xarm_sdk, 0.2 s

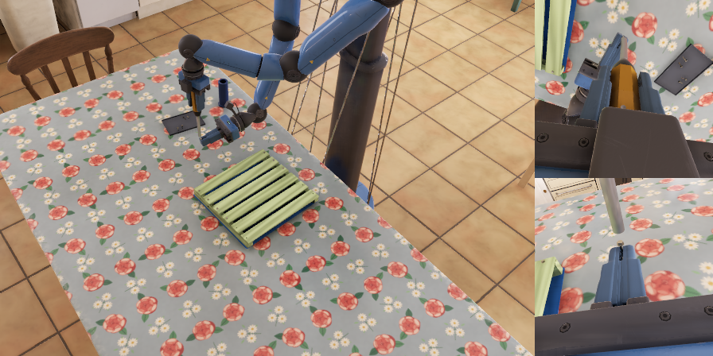R 473 -147 90, 98 -8 -17, -9 -100 0, 2. L 488 -149 265, 0 0 -100, 26 -97 0, 29. Base. Camera 1132 1090 1414, -41 -54 -74, -81 59 2
right.set_servo_cartesian([473.2, -146.7, 89.8, -178.8, -80.0, -6.1])
right.set_gripper_position(17)
left.set_servo_cartesian([488.3, -149.1, 264.7, -179.9, 0.1, 15.1])
left.set_gripper_position(259)
base.move(0.0, 0.0, 0.0)

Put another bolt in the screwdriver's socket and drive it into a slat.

right.set_servo_cartesian([473.2, -146.7, 90.2, -178.8, -80.1, -6.1])
right.set_gripper_position(0)
left.set_servo_cartesian([486.9, -147.7, 261.1, -179.9, 0.1, 15.1])
left.set_gripper_position(3)
base.move(-0.1, 0.0, 0.0)
